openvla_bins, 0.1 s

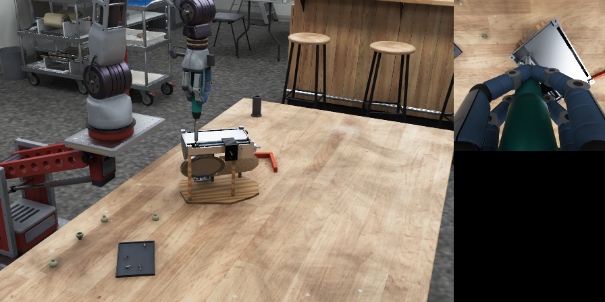R -87 -156 1594, -3 91 41, 41 -36 84, 0, tips 20 -4 144, 18 8 145, -18 5 145, -18 -8 145. Base. Camera 825, 2 -92 -40

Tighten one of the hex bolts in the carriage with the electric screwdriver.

128 128 128 128 128 128 0 128 128 128 128 128 128 128 128 128 128 128 128 128 128 128
